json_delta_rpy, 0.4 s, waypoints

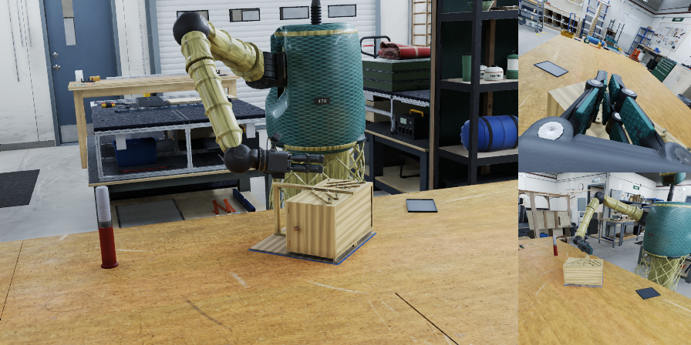R 771 -77 229, -8 99 -13, 99 9 7, 6. Base. Camera 2573 -239 626, -97 0 -22, 1 100 -5

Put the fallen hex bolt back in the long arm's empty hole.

{"arm": {"position": {"x": -0.3, "y": 1.4, "z": -3.0}, "rotation": {"roll": 0.3, "pitch": 0.7, "yaw": 0.0}, "grip": 0.00}}
